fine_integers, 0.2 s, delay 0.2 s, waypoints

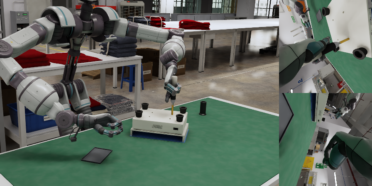R 762 -386 144, 97 5 -22, 1 97 25, 0, tips 24 50 133, 28 65 134, 9 54 85. L 773 92 237, 88 6 -48, 10 95 29, 0, tips 85 -118 97, 31 -48 97, 7 -50 89. Base. Camera 1757 -1418 715, -63 73 -26, 75 66 3
76237,-38641,14434,1875,17888,2239,0,2398,4984,13257,2797,6469,13424,903,5411,8503,77296,9219,23748,2872,20593,2470,0,8477,-11785,9741,3089,-4838,9739,687,-5036,8865,0,0,0

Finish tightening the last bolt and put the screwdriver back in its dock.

76311,-38637,14342,1872,17896,2239,133,2419,5046,13320,2781,6389,13380,898,5414,8586,77423,9226,23588,2784,20422,2416,0,8287,-11827,9836,3168,-4905,9105,755,-5186,8222,6,1,-2
